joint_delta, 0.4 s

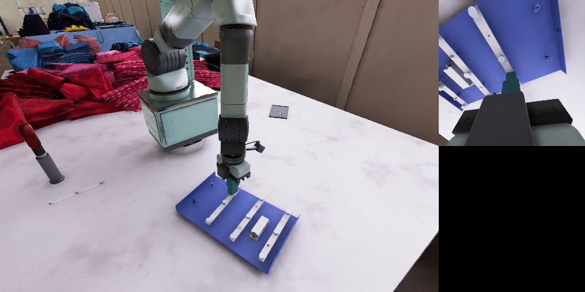R joints -11 51 -13 120 44 14 46, 396 -24 52, 0 0 -100, -100 -6 0, 0. Camera 772 -308 553, -69 44 -58, 56 83 -3

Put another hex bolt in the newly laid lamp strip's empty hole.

R454443442515472557531524
